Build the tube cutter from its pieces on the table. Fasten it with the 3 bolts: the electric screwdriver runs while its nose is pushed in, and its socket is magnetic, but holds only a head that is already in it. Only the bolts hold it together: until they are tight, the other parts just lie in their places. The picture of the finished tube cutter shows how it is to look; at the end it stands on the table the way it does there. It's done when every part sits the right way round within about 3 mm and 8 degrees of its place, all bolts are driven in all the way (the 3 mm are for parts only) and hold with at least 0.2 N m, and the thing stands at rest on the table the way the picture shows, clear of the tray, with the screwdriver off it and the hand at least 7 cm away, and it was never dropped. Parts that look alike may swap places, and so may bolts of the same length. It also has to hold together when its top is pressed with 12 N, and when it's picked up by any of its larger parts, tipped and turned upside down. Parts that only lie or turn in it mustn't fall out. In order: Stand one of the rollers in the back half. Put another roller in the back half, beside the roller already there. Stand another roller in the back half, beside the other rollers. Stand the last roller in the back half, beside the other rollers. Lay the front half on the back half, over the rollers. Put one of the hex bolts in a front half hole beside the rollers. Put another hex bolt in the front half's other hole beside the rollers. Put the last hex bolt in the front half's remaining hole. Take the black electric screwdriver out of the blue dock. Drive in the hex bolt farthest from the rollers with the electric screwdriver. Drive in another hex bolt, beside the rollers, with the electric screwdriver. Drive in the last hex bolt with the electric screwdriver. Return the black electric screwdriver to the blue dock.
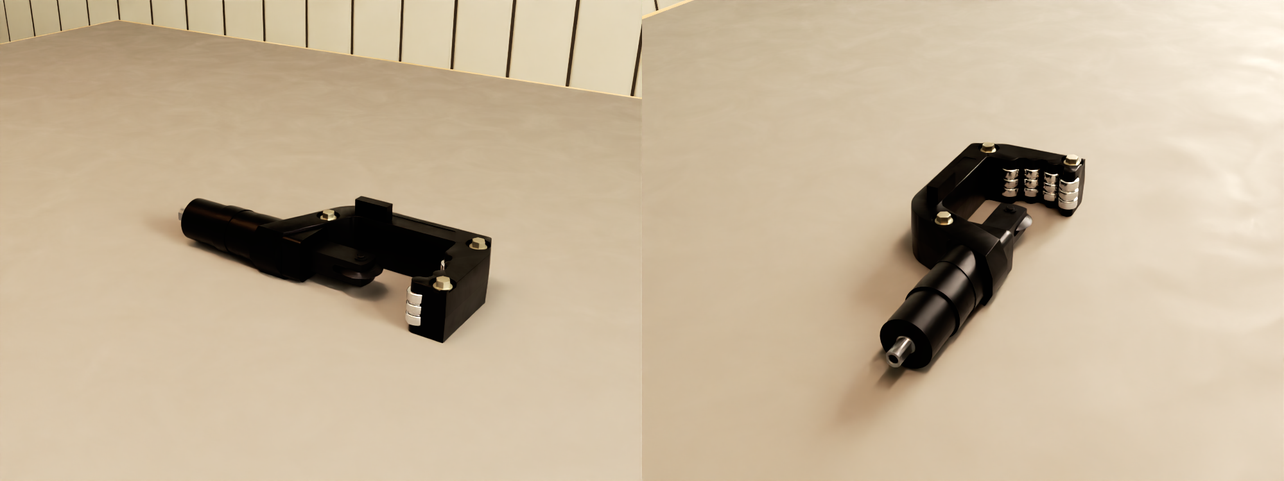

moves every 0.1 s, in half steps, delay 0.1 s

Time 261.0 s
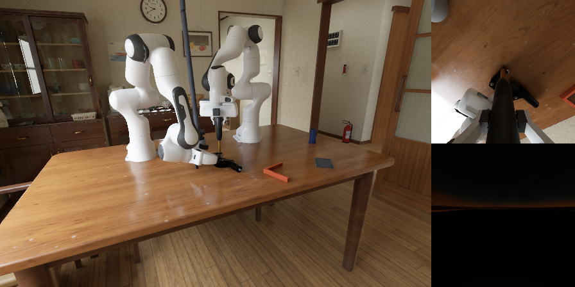C518 R500608523579528554444501583000e435477511 L507571542500600499596500472032e551455630

hold
hold
hold
hold
Le507498486
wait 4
L501508503
L501506503
L501500503
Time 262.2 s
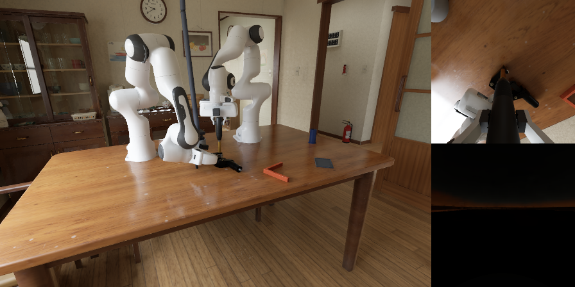C518 R500608523579528554444501583000e435477511 L507571542500600499596500472032e552454629

L501494503
L499488502
L499484502
L498476499
L496474498
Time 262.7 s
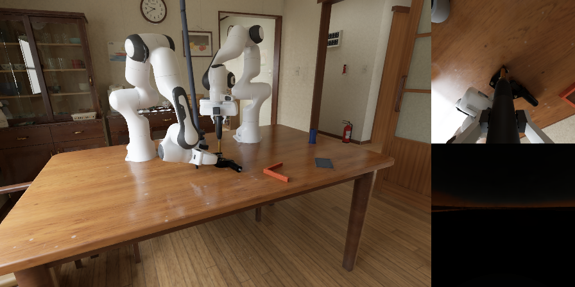C518 R500608523579528554444501583000e435477511 L507569543500600499596499472032e553455632

L485478490
L470482480
L455486469
L450488461
L454492466
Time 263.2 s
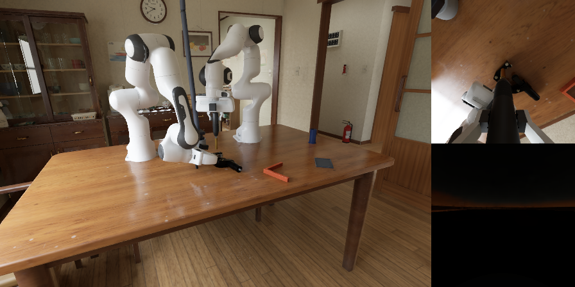C518 R500608523579528554444501583000e435477511 L501564539500600500596500472032e552454629

L468494475
L484496487
L495498497
hold
hold
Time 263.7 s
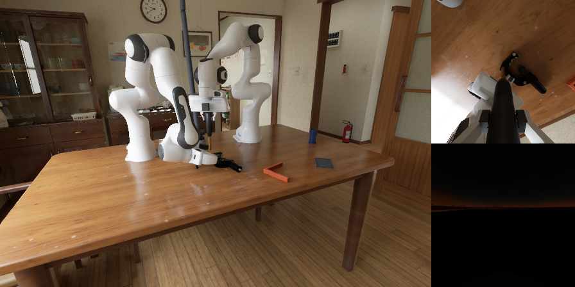C518 R500608523579528554444501583000e435477511 L494563533500600500596500472032e550455621

hold
L500498500
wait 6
L499504497
L499510497
L499512497
L500512500
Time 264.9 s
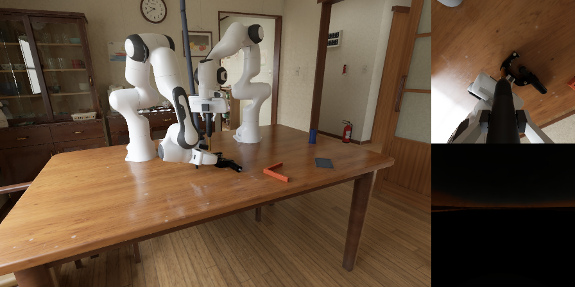C518 R500608523579528554444501583000e435477511 L494564533500600500596500472032e550455620

L500512500
L500512500
L500512500
L500512500
L500512500
